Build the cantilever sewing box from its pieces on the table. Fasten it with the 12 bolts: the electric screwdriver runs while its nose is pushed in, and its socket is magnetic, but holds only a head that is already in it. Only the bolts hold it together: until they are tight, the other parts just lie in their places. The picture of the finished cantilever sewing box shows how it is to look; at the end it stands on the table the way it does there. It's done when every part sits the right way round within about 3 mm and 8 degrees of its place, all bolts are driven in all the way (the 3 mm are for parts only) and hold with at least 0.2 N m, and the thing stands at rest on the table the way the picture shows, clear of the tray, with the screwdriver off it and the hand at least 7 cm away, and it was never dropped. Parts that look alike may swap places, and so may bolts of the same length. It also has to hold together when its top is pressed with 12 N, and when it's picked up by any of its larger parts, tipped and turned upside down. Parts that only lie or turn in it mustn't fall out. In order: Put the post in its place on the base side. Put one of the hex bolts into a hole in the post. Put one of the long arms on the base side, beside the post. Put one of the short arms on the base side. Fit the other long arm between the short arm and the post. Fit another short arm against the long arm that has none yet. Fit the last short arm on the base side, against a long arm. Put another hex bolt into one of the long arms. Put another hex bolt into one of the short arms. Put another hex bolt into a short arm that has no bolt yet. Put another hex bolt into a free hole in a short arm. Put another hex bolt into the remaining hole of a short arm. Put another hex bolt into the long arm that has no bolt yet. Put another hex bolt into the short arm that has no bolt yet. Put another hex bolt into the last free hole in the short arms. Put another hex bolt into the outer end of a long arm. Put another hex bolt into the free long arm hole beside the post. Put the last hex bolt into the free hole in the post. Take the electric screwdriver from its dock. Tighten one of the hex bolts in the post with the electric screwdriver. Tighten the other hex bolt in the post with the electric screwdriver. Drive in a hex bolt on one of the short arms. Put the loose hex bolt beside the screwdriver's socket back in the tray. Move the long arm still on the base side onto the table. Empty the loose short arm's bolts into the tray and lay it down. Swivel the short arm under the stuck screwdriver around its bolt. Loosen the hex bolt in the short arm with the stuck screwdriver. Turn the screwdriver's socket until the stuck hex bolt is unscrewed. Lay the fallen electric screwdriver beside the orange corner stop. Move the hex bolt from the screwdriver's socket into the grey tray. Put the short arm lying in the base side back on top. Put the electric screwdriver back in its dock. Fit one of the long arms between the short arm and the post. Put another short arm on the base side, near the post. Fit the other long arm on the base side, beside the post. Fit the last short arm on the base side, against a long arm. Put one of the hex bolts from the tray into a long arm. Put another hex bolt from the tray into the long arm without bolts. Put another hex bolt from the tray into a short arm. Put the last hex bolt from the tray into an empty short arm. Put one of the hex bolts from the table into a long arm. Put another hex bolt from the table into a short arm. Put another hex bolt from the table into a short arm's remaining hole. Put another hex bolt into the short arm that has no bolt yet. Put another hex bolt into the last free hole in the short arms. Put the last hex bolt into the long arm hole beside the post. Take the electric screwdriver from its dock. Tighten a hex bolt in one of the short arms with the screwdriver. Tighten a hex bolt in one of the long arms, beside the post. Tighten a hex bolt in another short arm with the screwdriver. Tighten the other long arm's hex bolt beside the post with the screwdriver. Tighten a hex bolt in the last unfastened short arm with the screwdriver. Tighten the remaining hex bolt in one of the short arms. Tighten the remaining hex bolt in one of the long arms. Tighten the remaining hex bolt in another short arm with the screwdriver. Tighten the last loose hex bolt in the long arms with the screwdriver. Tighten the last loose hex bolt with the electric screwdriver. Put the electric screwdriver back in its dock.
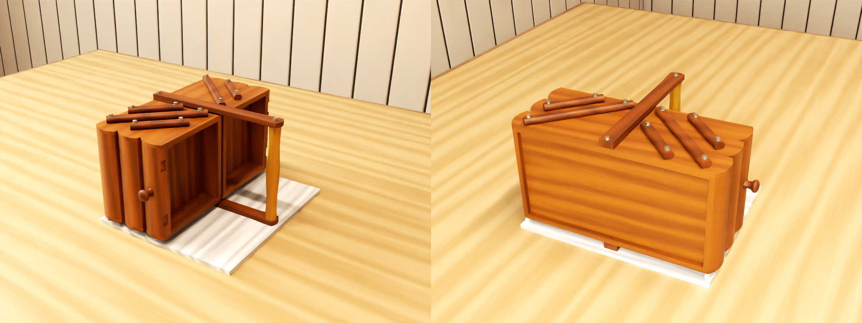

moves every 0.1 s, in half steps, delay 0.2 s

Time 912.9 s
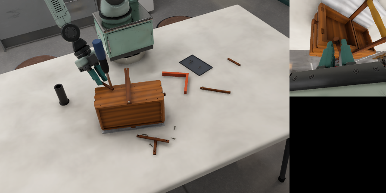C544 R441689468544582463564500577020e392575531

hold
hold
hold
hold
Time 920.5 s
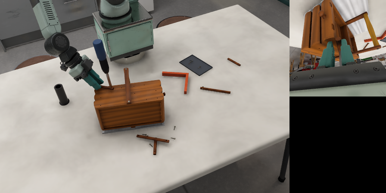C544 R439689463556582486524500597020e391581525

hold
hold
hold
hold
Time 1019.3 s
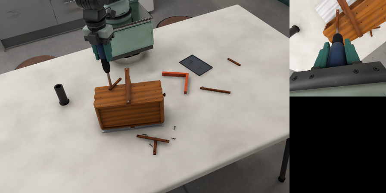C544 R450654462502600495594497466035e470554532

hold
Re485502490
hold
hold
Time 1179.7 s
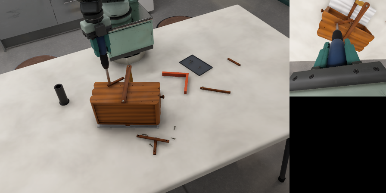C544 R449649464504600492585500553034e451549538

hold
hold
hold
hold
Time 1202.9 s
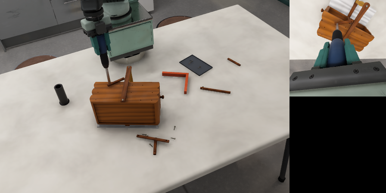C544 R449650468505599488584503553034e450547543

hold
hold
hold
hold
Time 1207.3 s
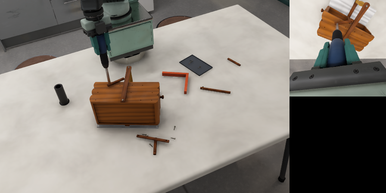C544 R449650468504599487584503553034e450547543

hold
hold
hold
hold
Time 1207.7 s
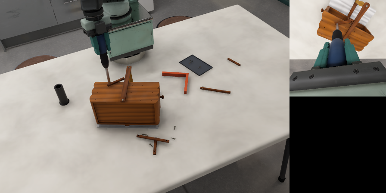C544 R449650468504599488584503553034e450547543

hold
hold
hold
hold
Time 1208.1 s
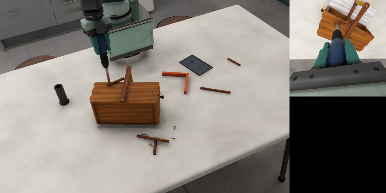C544 R449650468504599487584503553034e450547543

hold
hold
hold
hold
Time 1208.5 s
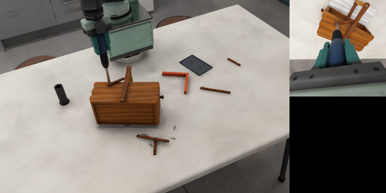C544 R449650468505599487584503553034e450547543

hold
hold
hold
hold
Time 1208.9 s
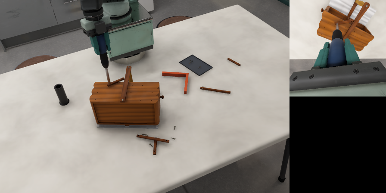C544 R449650468505599487584503553034e450547544

hold
hold
hold
hold
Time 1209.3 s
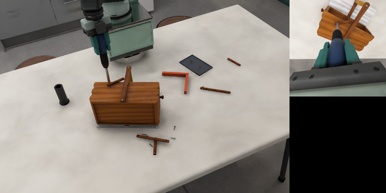C544 R449650468504599487584503553034e450547543

hold
hold
hold
hold
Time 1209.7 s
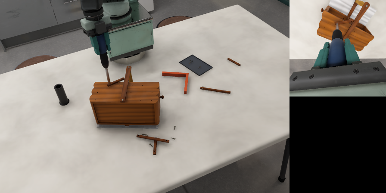C544 R449650468504599487584503553034e450547544

hold
hold
hold
hold
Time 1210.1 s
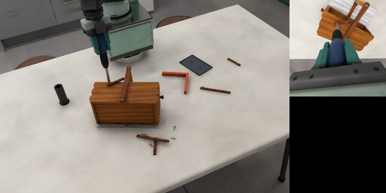C544 R449650468505599487584503553034e450547543

hold
hold
hold
hold
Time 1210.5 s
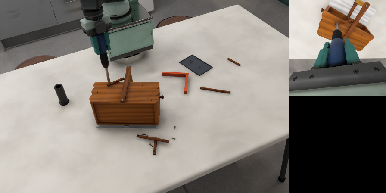C544 R449649468505599487584503554034e450547544

hold
hold
hold
hold
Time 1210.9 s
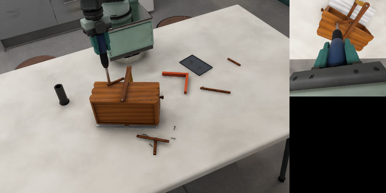C544 R449649468505599487584503553034e450547544

hold
hold
hold
hold
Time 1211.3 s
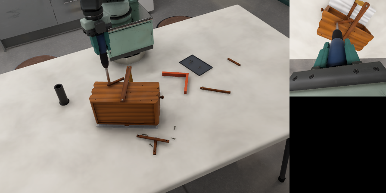C544 R449649468505599488584502553034e450547544

hold
hold
hold
hold
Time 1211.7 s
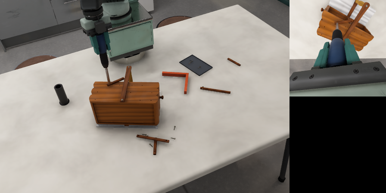C544 R448649468505599487584503554034e450547544

hold
hold
hold
hold
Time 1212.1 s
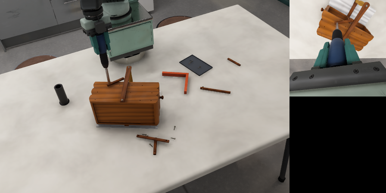C544 R448649468505599487584503553034e450547544

hold
hold
hold
hold
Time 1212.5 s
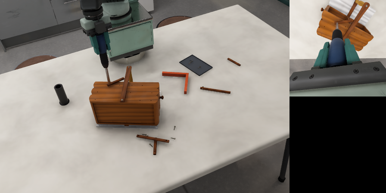C544 R448649468505599487584503553034e450547544

hold
hold
hold
hold
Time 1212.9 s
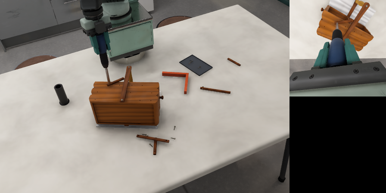C544 R448649468505599487584503553034e450547544

hold
hold
hold
hold
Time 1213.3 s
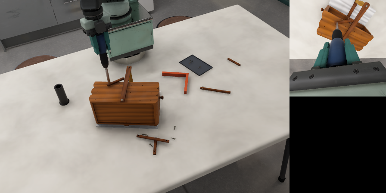C544 R448649468505599487584503553034e450547544

hold
hold
hold
hold
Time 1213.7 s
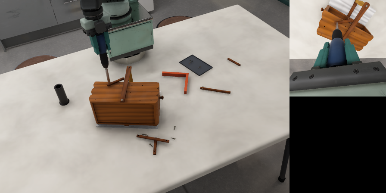C544 R448649468505599487584503553034e450547544

hold
hold
hold
hold
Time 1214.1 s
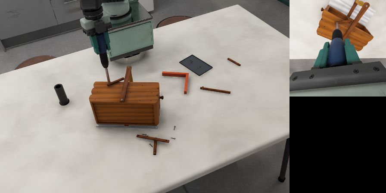C544 R448649468505599487584503553034e450547544

hold
hold
hold
hold
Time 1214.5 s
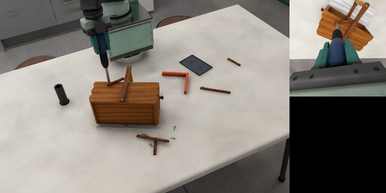C544 R448649468505599487584503553034e450547544

hold
hold
hold
hold
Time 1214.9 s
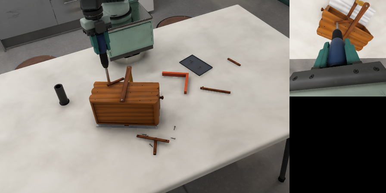C544 R448649468505599487584503553034e450547544

hold
hold
hold
hold
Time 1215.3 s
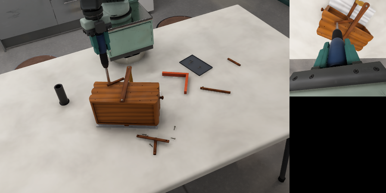C544 R448649468505599487584503554035e450547544

hold
hold
hold
hold
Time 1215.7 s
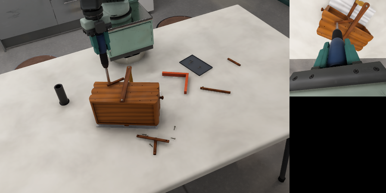C544 R448649468505599487584503554034e450547544

hold
hold
hold
hold
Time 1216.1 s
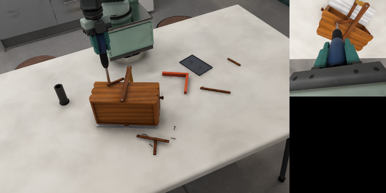C544 R448649468505599487584503553035e450547544

hold
hold
hold
hold
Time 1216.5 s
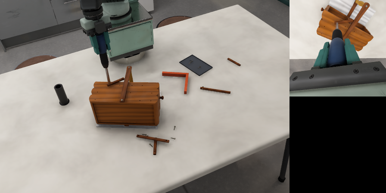C544 R448649468505599487584503553035e450547544

hold
hold
hold
hold
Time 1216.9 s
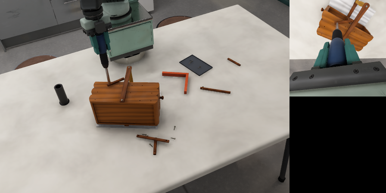C544 R448649468505599487584503553035e450547544

hold
hold
hold
hold
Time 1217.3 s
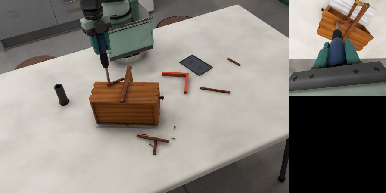C544 R448649468505599487584503554035e450547544

hold
hold
hold
hold
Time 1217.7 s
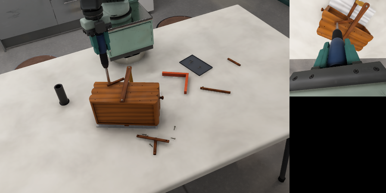C544 R448649468505599487584503553035e450547544

hold
hold
hold
hold
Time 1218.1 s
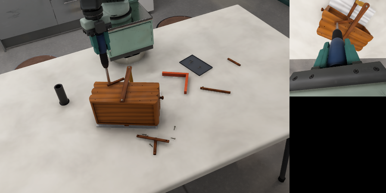C544 R448649468505599487584502553035e450547544

hold
hold
hold
hold
